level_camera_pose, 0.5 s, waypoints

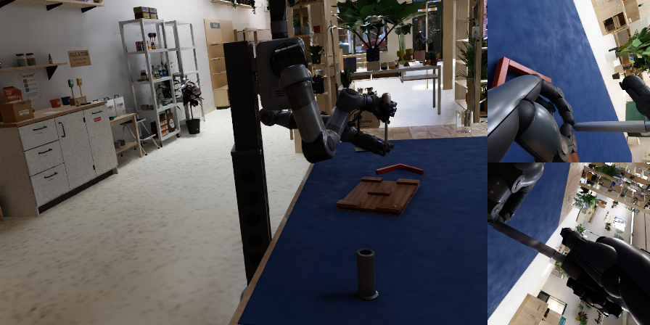R 577 321 1697, 84 33 -43, 44 5 90, 0, tips 66 96 78, 23 32 78, 6 28 67, -12 25 63. L 528 447 1719, 15 -2 -99, -84 -53 -12, 0, tips 17 -41 107, 24 -51 109, 6 -44 68, -13 -42 60. Base. Camera 576, -3 25 97, 99 11 0
R644580674584533457544505590000t500500500i500500500m500500500r500500500 L632612680515498401416447488000t500500500i500500500m500500500r500500500 B500500500

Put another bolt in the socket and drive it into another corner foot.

R644580673581534452549505587000t501499501i500500492m500503493r500504493 Lt502497498i500502498
